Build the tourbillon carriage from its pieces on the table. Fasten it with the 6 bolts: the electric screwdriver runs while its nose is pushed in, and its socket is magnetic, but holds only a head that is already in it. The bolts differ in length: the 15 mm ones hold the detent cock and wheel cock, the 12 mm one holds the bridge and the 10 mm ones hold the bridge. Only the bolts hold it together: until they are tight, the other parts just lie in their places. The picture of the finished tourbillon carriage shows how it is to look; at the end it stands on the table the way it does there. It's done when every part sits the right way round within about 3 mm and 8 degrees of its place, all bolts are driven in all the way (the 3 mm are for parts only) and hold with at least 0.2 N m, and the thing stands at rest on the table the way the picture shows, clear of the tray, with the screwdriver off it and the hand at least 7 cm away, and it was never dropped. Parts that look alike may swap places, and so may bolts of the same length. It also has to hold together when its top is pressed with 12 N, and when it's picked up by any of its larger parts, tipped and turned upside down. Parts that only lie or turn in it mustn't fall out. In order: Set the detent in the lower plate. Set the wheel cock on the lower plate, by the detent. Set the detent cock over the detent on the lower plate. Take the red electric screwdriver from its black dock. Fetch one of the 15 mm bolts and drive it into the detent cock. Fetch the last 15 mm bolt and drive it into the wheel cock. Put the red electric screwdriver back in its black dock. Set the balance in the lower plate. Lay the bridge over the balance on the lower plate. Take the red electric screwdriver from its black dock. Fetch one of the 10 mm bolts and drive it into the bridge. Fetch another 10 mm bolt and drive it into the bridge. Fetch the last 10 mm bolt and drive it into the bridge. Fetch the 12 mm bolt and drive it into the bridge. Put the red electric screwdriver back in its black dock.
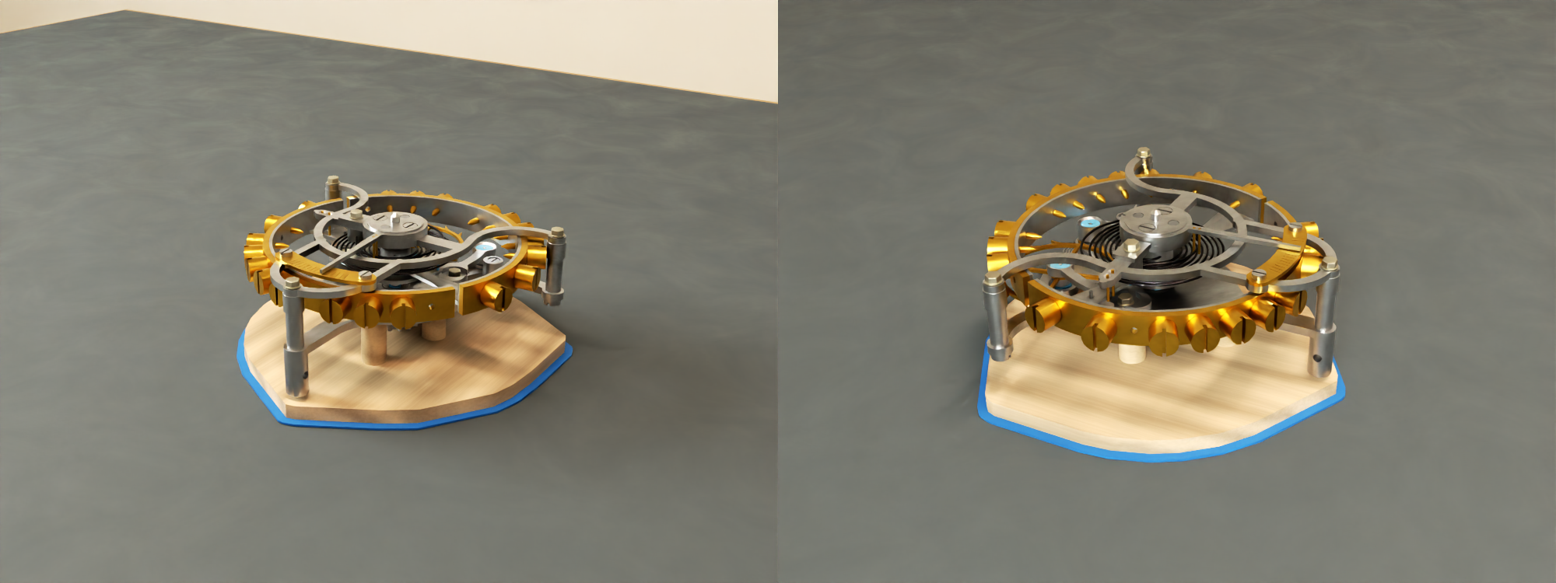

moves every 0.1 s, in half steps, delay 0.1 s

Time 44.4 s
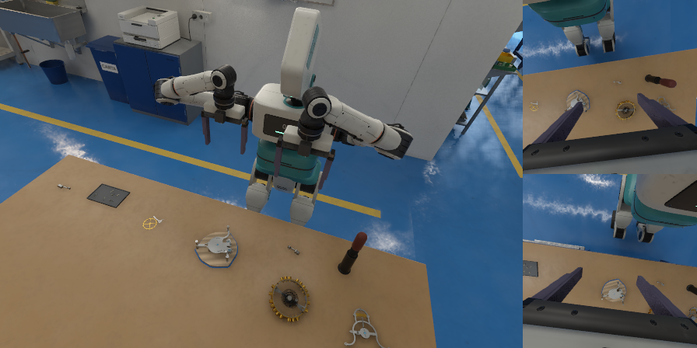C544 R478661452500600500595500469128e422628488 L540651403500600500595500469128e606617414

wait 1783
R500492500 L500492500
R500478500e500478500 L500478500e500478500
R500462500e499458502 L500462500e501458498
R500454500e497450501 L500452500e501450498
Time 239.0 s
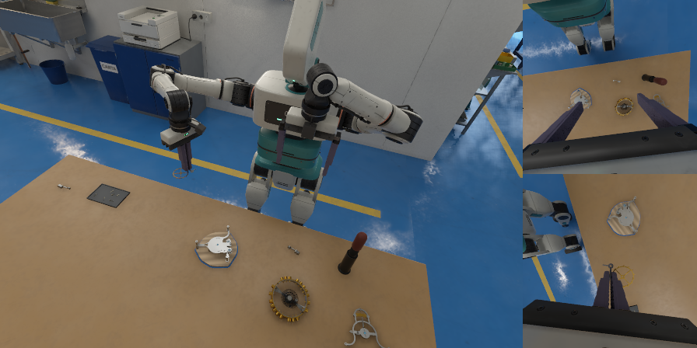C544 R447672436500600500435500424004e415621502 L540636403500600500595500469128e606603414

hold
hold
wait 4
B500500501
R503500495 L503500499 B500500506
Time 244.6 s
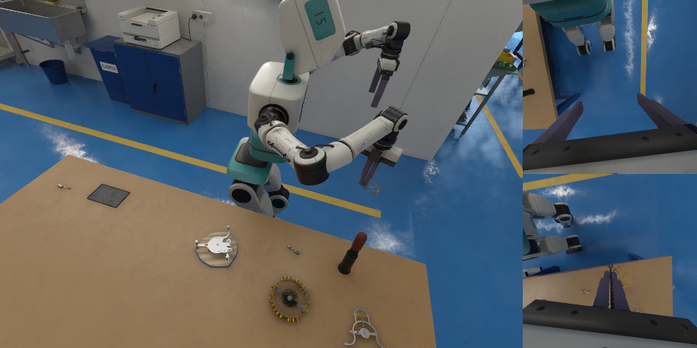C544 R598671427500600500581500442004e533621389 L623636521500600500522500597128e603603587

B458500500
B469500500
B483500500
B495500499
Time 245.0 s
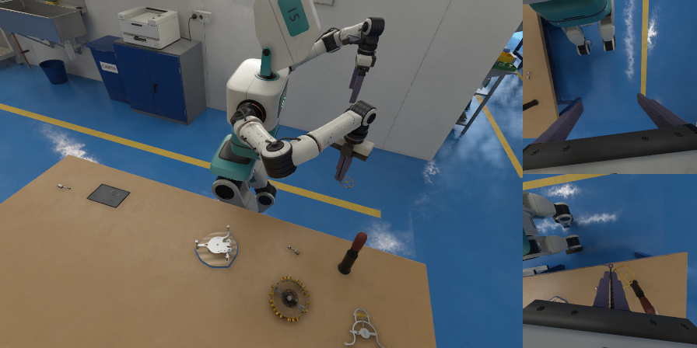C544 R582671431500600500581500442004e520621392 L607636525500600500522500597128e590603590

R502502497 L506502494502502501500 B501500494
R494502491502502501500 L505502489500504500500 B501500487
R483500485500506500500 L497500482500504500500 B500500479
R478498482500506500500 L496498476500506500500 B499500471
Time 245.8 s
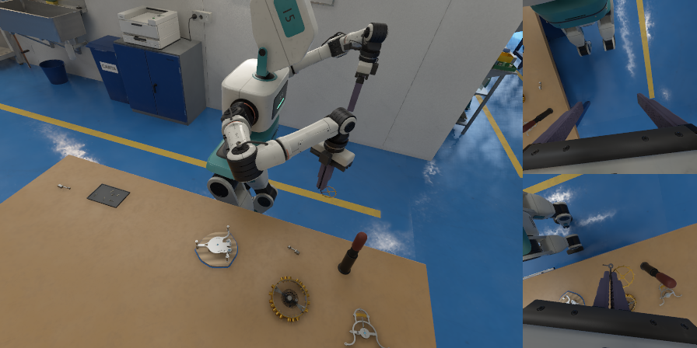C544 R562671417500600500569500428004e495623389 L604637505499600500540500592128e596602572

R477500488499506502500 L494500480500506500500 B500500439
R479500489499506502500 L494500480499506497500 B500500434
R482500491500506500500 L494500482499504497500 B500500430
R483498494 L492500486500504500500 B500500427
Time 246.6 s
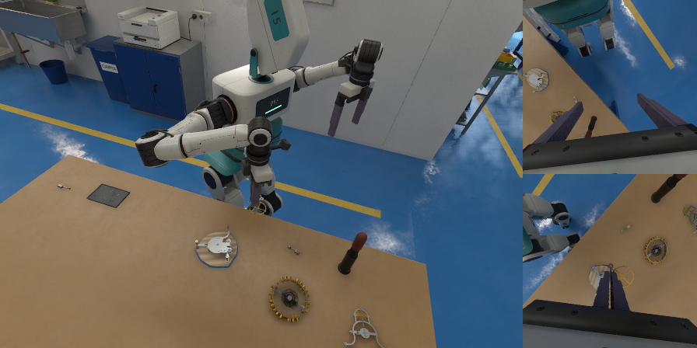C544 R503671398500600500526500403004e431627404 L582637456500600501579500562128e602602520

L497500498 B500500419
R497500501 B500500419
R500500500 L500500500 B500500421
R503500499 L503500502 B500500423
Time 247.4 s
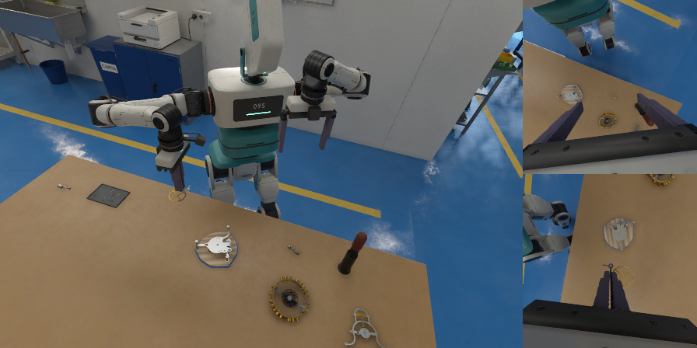C544 R440672410500600501476501403004e379626453 L537637423500600500599500515128e585602467

R516500493 L514500504500496500500 B500500444
R517500492500496500500 L516500505500496500500 B500500451
R519500488501494498500e512486488 L519500507500494500500 B500500457
R521498485500494500500 L522500506499494502500 B500500464
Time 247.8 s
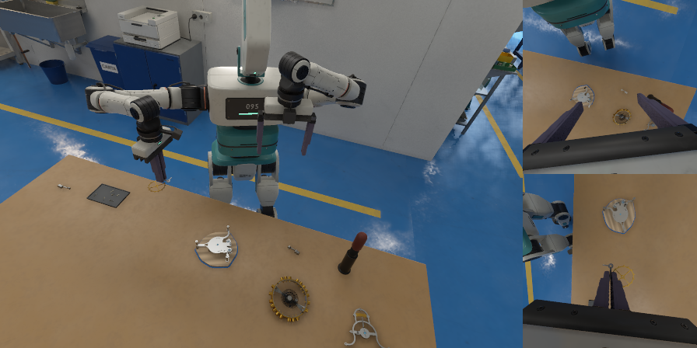C544 R427672418500600500464500407004e373625465 L524637419500600500600500503128e580602457

R523498486500494500500 L522498506499494502500 B500500471
R523500486500494500500 L523500505500494500500 B500500478
R524500484498494499500 L525500506501494498500 B500500486
R525500482498494499500 L527500505500494500500 B500500494
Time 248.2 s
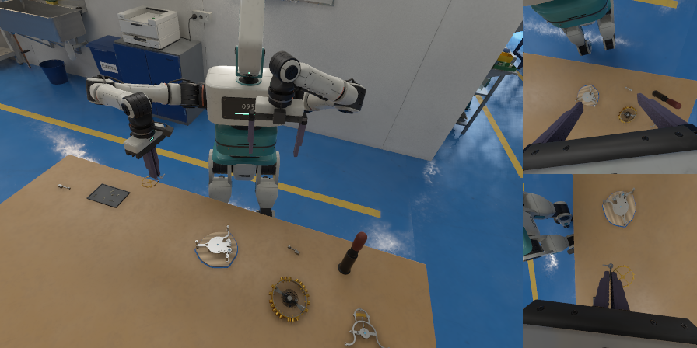C544 R421671422500600501460501408004e370622473 L519636417500600500600500498128e578603451

R525500482500494500500 L525500506500494500500
R520500487500494500500 L520500505502494501500
R512500491 L512500503
R507500497500498500500 L506500501500498500500
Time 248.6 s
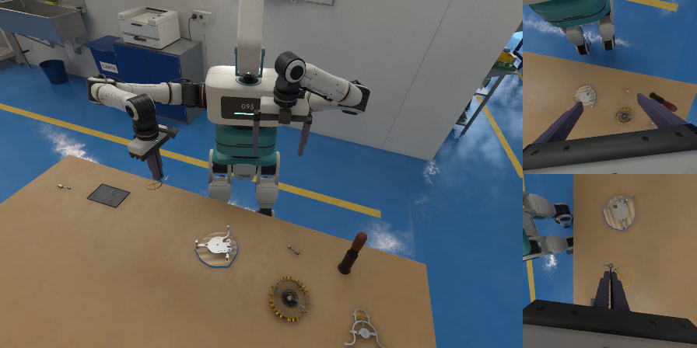C544 R426672419500600500464500407004e373621470 L524637418500600500600500502128e582604451

R503500499
hold
hold
hold
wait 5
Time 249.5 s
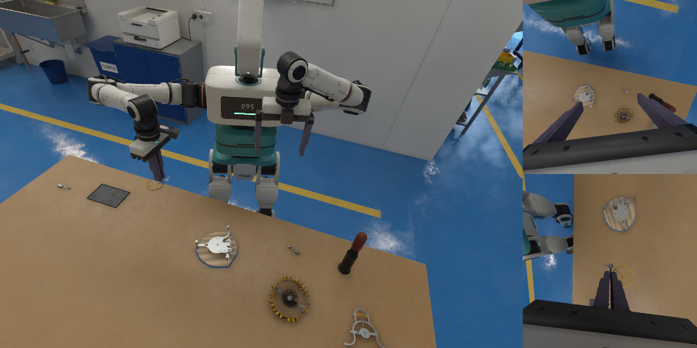C544 R426671419500600500464500407004e374621469 L524637418500600500600500503128e582604451

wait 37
R506502499 L503504499499498502495
R527508498500504493500 L508524495499492509500e530508509
R551514496501508484500 L514544492501486517483e555514517
R574520494502512471500 L517558492503476530500e580524530
R591522493505516458500 L515564491505468541488
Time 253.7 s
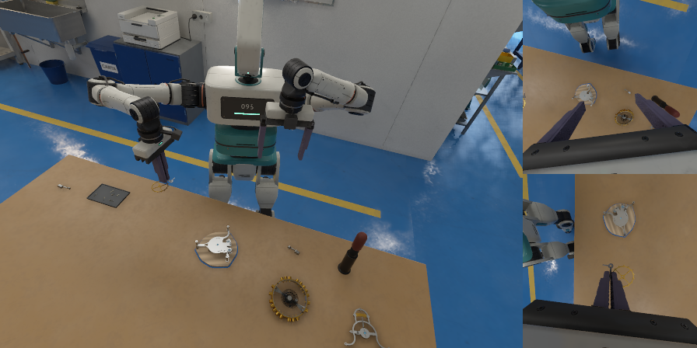C544 R434674418509600501460504408004e374622467 L526643417490600500599510511111e594607455

R597524494506520452500 L516564489508466545500
R599524493508522449500 L515562488512466545488
R599522493509522447500 L513562490515468544500e577572547
R597522494512520446500 L515560491517468545487
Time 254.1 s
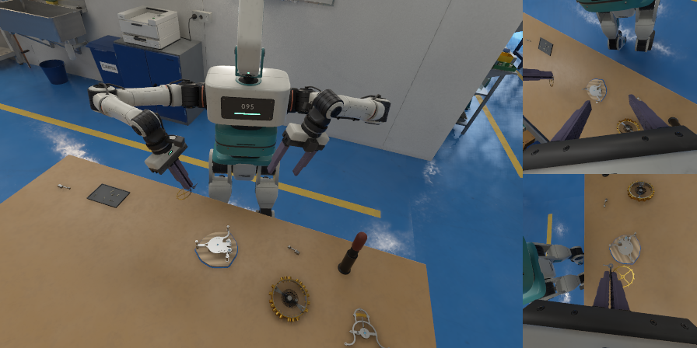C544 R456679416543590502452525416004e373630467 L529658415458591500584539537087e613623464

R597520494514518447500 L518558490519470545500
R599518493515518448500e501542494 L518558490522472544500
R597518491518518448500 L518558490522474544500e538558549
R595516490518516448500e512558484 L519556488525476543500
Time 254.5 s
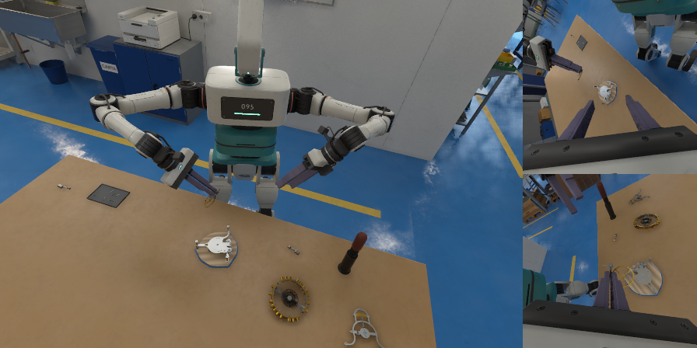C544 R475683415571570503455549425004e373637466 L532669413433574500560555559074e622635472

R592514491520514449500 L519554488528478543500e518546535
R591516493521512450500 L518558490531480545503
R591512493520510449500 L516554489531484545500
R589516493521508450500 L512558491532486543500
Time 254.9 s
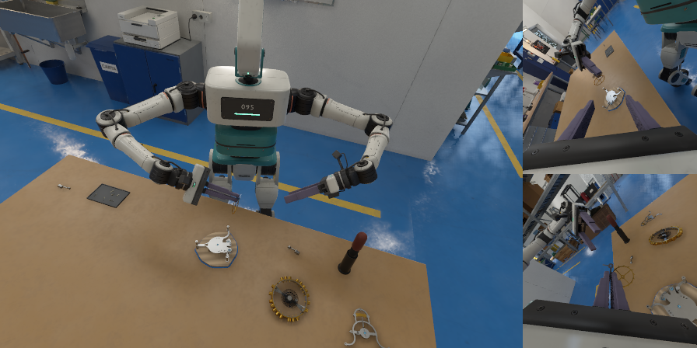C544 R498687413594534504475576441004e380657460 L537683410410543499525554581074e626649480

R578514492520506456500 L500558488534490544495
R566512491515504464500 L486554489534492544500
R553510495509502477500 L466538491529494537500
R539508498506502487500 L452522494523498528505
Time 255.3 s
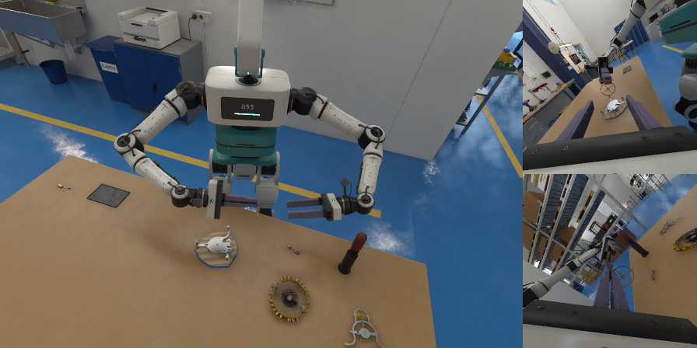C544 R514690412600504503498588452004e391676457 L536695408401511499503536593072e621663476

R520506498 L454510498512500515500
R506504499501500498500 L467502501504498505500e492506490
L478498501502498501500
L488500500
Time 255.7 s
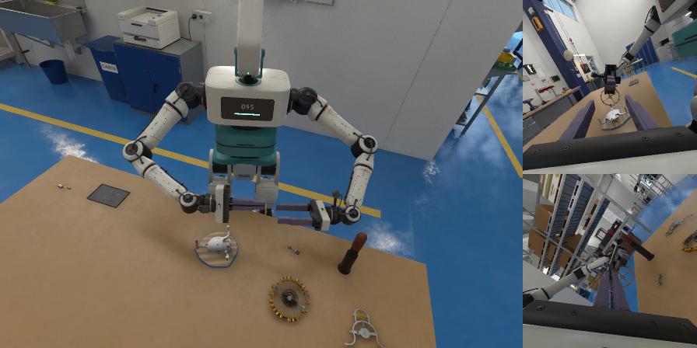C544 R518691411600500503502589454004e394678457 L528697407400501499499528596072e618667474

hold
hold
L499500502
hold
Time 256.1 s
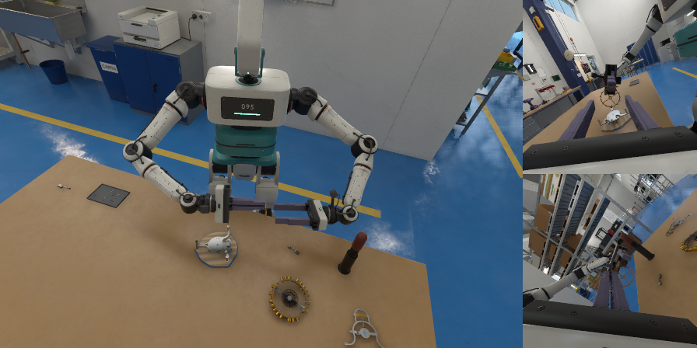C544 R518691411600500503502589454004e394678457 L526697407400501499499528596072e617667473

L500500500
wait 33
L491500499
L481500500
L474500500501502503500
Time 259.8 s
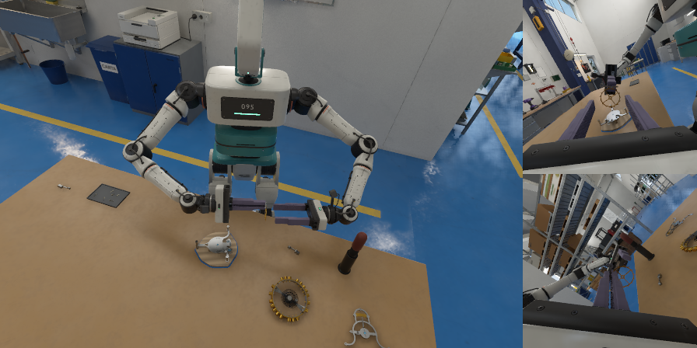C544 R518691411600500503502589454004e394678457 L525697407400501499499528596072e617667473

L474500500
L477500500500500500500
L481500500
L486500501
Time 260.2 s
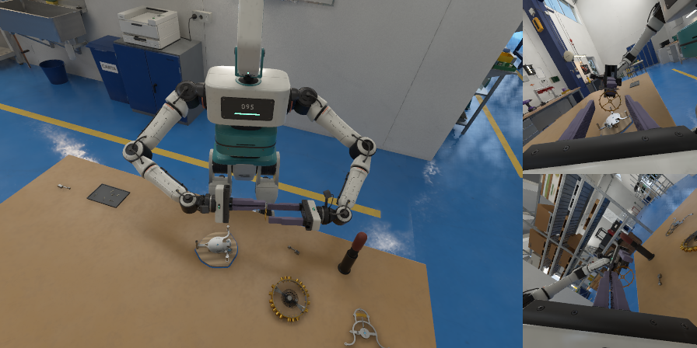C544 R518691411600500503502589454004e394678457 L519697407400500499499528596072e615668471

L488500500
hold
L497500501
L500500500500500500495
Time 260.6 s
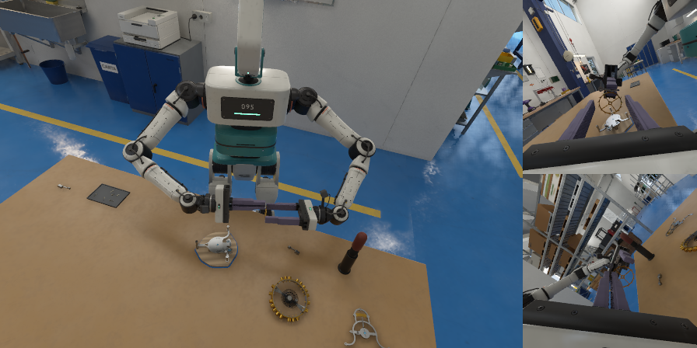C544 R518691411600500503502589454004e394678457 L517697407400500499499528596072e615669471

hold
hold
L500500500500500500495
hold
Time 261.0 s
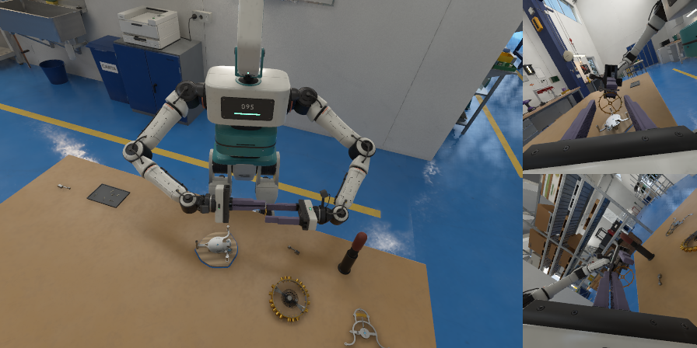C544 R518691411600500503502589454004e394678457 L517697407400500499499528596062e615669471

L499500502500500500495
hold
L500500500500500500495
hold
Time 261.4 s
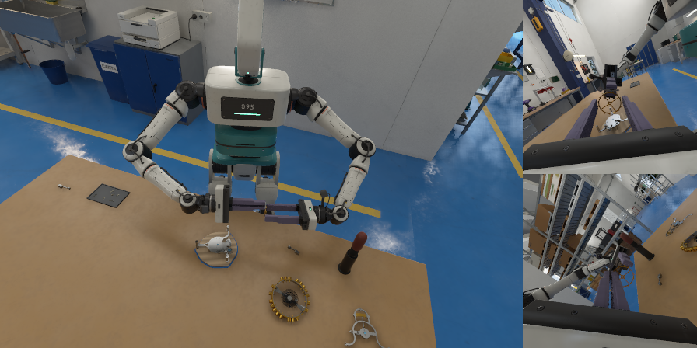C544 R518691411600500503502589454004e394678457 L517697407400500499499528596058e615669471

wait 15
R500500500500500500515
R500500500500500500506
hold
hold
hold
R486498501500500500495
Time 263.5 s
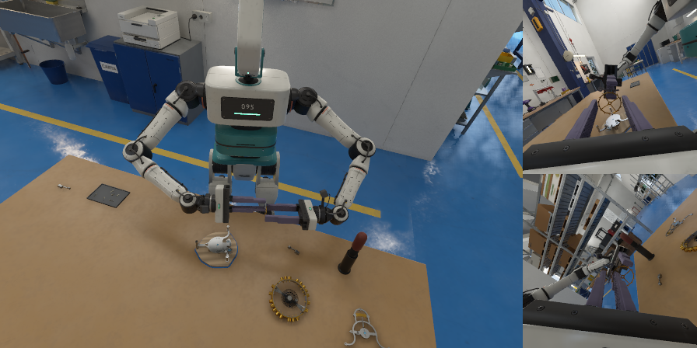C544 R518691411600500503502589454010e394678457 L517697407400500499499528596058e615669471

R462498500
R435500502503500502500
R414504503509500505500
R403506509516500512497 L489496498507498493500
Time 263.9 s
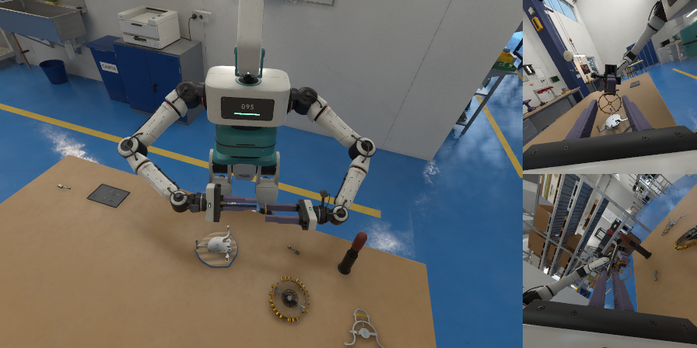C544 R507691412600501502500590456014e389677460 L517697407400500499499528596058e615669471

R399510515523500516500 L473488495518498483500
R398512522528502520500 L463484491527496475500
R398516524533504523500 L461488490534492467500
R397516526535504526500 L463494491537490462500e497422470
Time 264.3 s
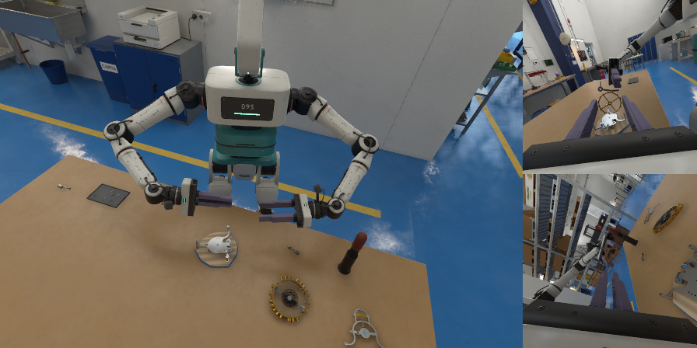C544 R485693415599514502487595473011e375666470 L511695406401515498500512599058e616663469

R398516529535506526503 L464498490539486460500
R398518529534508525500 L462502489537484462500
R399518527534510525504 L461504490536482464500
R399516527534512525500 L461506490535478463500
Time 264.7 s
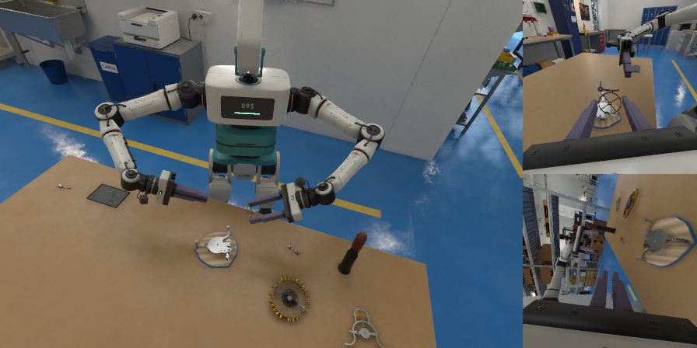C544 R459697422594535502465594504015e364652485 L502695404411546496486481597058e611641459

R396518528534512525500 L463508491533474462500
R396518528532514524500 L463510491533472462500e416388460
R396516528531516526500 L466512491530470462500
R395516529531518526500 L467514489528468463500
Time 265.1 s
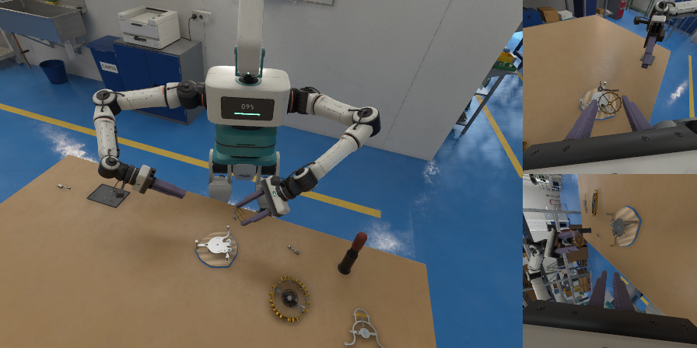C544 R436701428586552502450581531015e360646497 L493697402429571494460466585058e593618450

R396516528529520525505 L468518492525466464500
R396516528528520527500 L470524491523464463500
R394516527528522527500 L475528491520464463500e384460490
R395516525526524526500 L478532494518462464500e400488490
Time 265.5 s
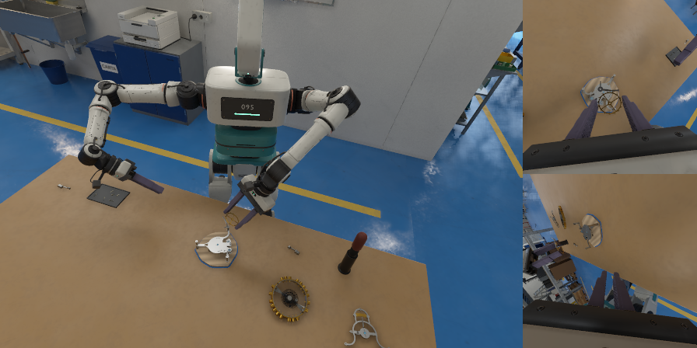C544 R415704434576565502444563553020e358642505 L487701400451587493433467567058e573605447

R397516526525524525500 L483538494515460464500e406504492
R394516527524526526497 L489542495512460465500e411516492
R394516527522528525500 L495544497508460465500e418528492
R396514528521528527507 L499550497505460465500e424542491
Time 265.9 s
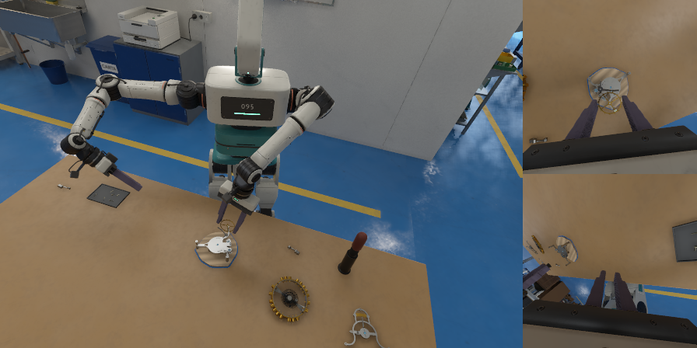C544 R392708440562578501447541575019e358639511 L484710399478597493410483541058e551606445

R394514527519530526500 L501556498504460467500e427552493
R394514527518530525500 L503558499503472476500e451556488
R394514527518530525500e502502513 L502556501499488490500e486554484
R394512527517532527500 L500544500e508542486
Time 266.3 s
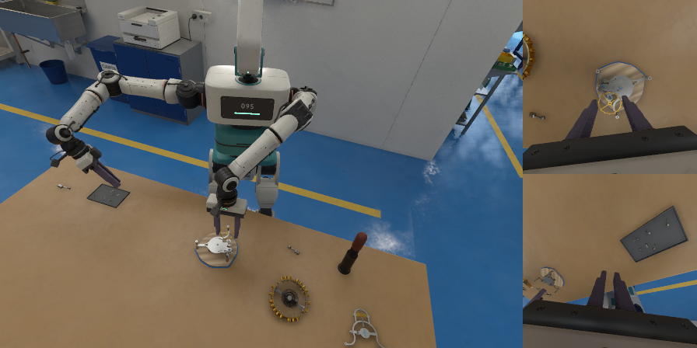C544 R368711446546589501461520590017e359637516 L484722399501600494402502518058e537617443

R394512527514534527500 L500528500
R393512528512534526500 L500514500e506518494
R393514528510534525500 L500512500
R393512526508534526500 L500508500e508514495
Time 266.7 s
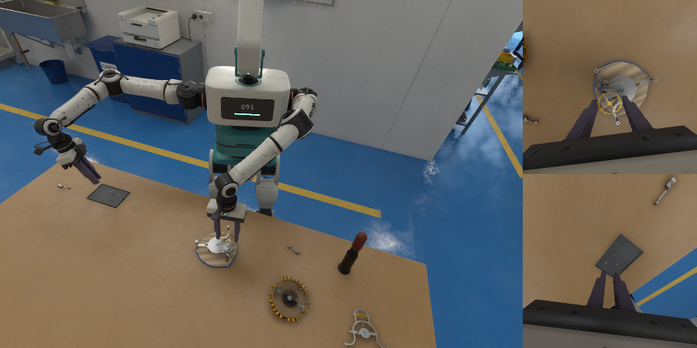C544 R341714453527596501487503599017e359638518 L485729399501600493401502517058e538625441

R393510526507534528500 L500504500
R395512525505534526500 Le508510495
R396516523502530523500 L502502501
R406520522503524518500
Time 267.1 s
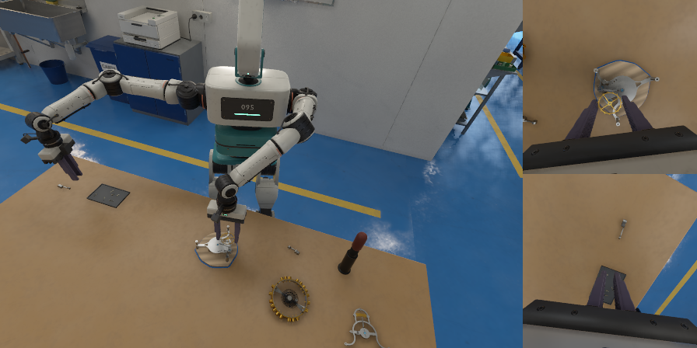C544 R318716459509600500513499599017e359637517 L485729399501600493401502517058e540627440

R420522519501518514500
R441526513500512512500
R463532507500508507500
R482526503500504504500
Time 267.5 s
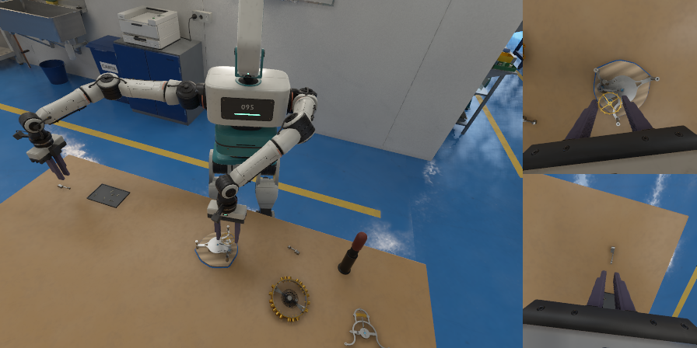C544 R304722462501600500523499597017e358640512 L485729399501600493401502517058e540627440

R493512500
hold
L500500500
hold
hold
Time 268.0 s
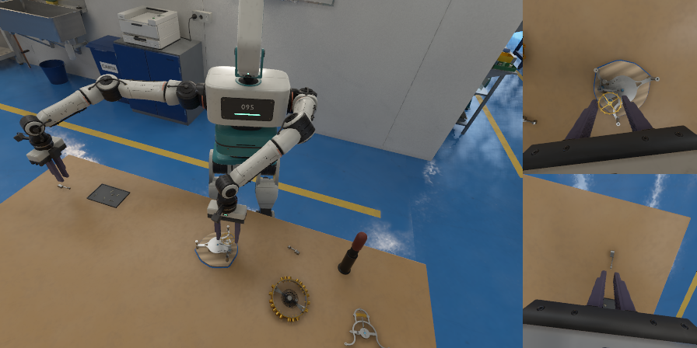C544 R304724463500600500524500597017e358640511 L485729399501600493401502517058e540627440

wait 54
L500500500500500500504
L500504500501500498500e502512497
L500508500
L499510502e503518495
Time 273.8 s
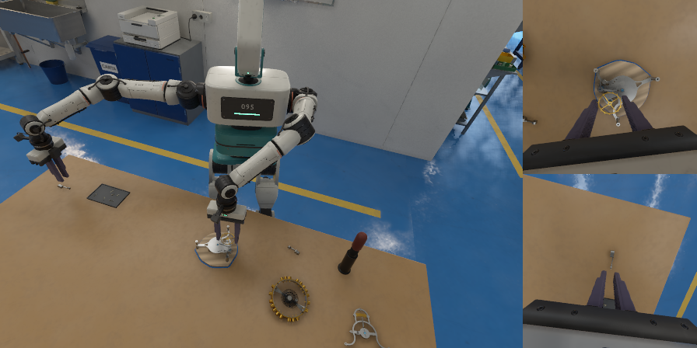C544 R304724463500600500524500597017e358639511 L485730399501600493402502517058e540628439

L498508499
L501506498500502500500e507514497
L502504501500504500500
hold
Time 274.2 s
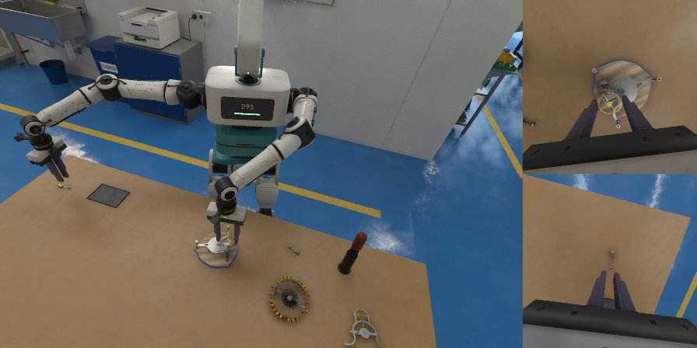C544 R304724463500600500524500597017e358639511 L485731399501600493402503518058e541631439

L500502500500502500500
hold
L500500500
hold
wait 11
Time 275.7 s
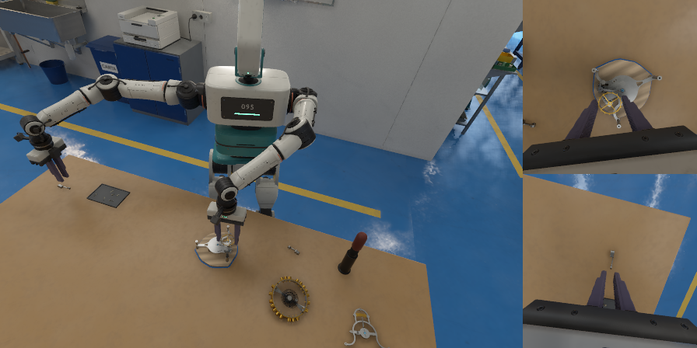C544 R304724462500600500524500597017e358639511 L485732399501600493402503520058e542631439

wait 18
L500500500500500500514
L500500500500500500508
hold
hold
hold
hold
L500498500
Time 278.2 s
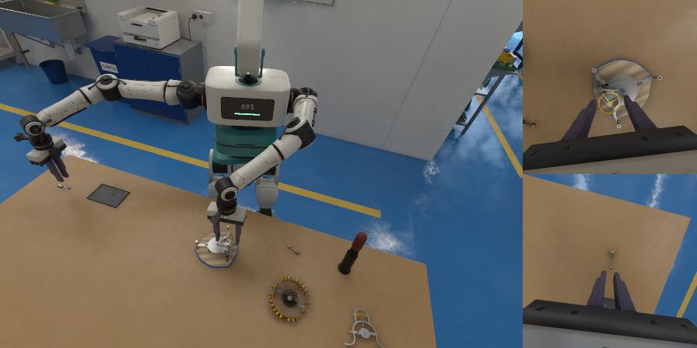C544 R304724462500600500524500597017e358639511 L485732399501600493402503520066e542631439

L500492500
L500486500
L500484500
L501488498502496501493
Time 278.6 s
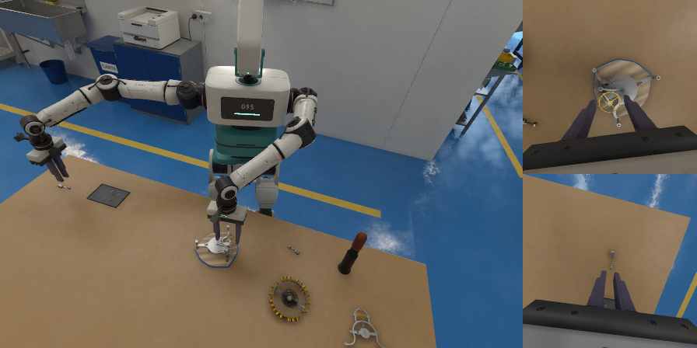C544 R304724463500600500524500597017e358639511 L485729399501600493402503520066e542630439

L501494494503484502500
L504498490504476500500
L504500490504474500504
L502500489503472502500
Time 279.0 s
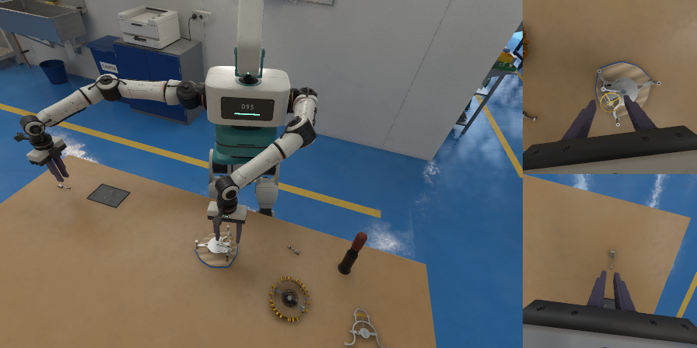C544 R304724462500600500524500597017e358639511 L485728397501600496400501507059e541631439

L502500489503472502493
L504502490503472502500
L504502490503472502500
L504500490502478501504
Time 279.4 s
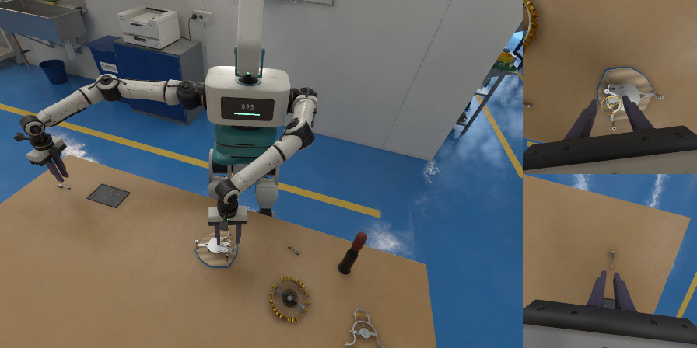C544 R304724462500600500524500597017e358639511 L486728395500600499401500485060e541633439

L500500496500488500493
hold
hold
L500500500500500500504
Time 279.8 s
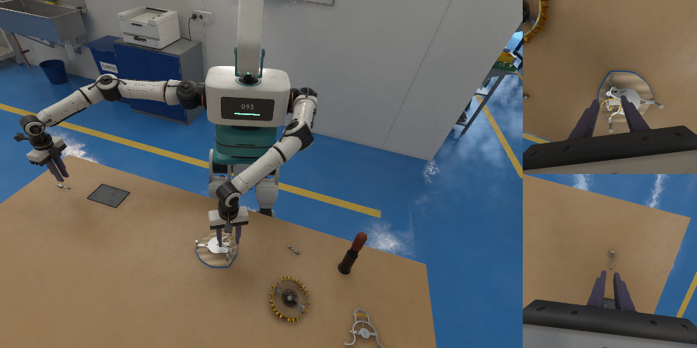C544 R304724463500600500524500597017e358639511 L486728394500600499403500477052e541633439

L500498500500500500493
hold
hold
L500500500500500500504
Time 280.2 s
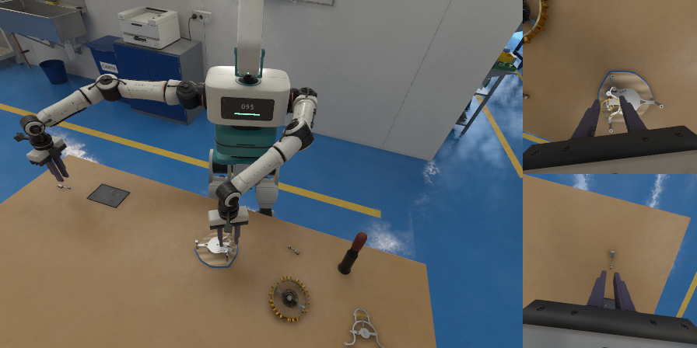C544 R304724463500600500524500597017e358639511 L486728394500600499403500477038e541633439

L500500500500500500493
hold
hold
L500500500500500500504
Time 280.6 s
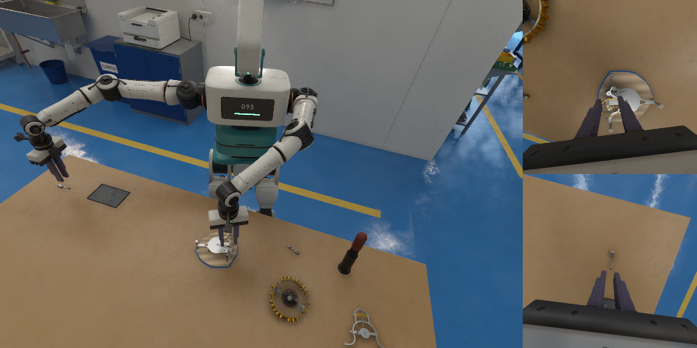C544 R304724462500600500524500597017e358639511 L486728394500600499403500477031e541633439

L500500500500500500493
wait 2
L500500500500500500504
hold
L500500500500500500493
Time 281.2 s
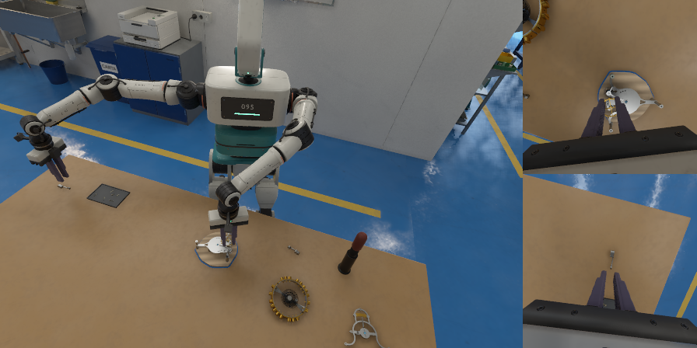C544 R304724462500600500524500597017e358639511 L486728394500600499403500477024e541633439

hold
hold
L500500500500500500493
hold
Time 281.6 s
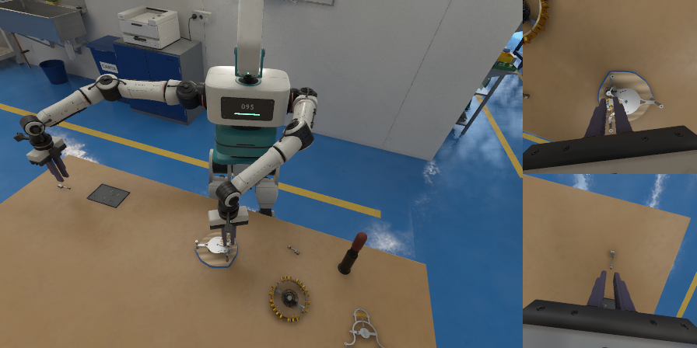C544 R304724462500600500524500597017e358639511 L486728394500600499403500477009e541633439

L500500500500500500497
hold
L500500500500500500497
hold
